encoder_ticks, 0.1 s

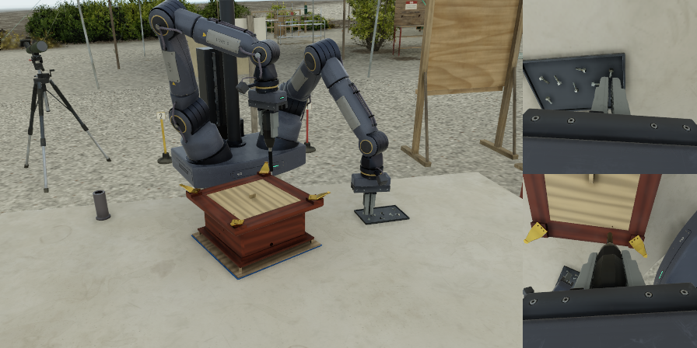R joints -25 19 6 100 -19 72 111, 397 -75 304, 1 2 -100, -95 -31 -1, 31. L joints -23 62 -39 87 21 41 139, 527 205 31, -2 1 -100, -44 -90 0, 4. Torso joints 514. Base. Camera 1470 -656 659, -83 42 -37, 47 88 -3
1765,2267,2118,3183,1828,2865,3309,31,1791,2752,1600,3039,2286,2513,3628,4,514,0,0,2048

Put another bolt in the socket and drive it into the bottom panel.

1767,2265,2114,3194,1821,2865,3308,21,1791,2752,1601,3040,2287,2512,3628,7,514,0,0,2048
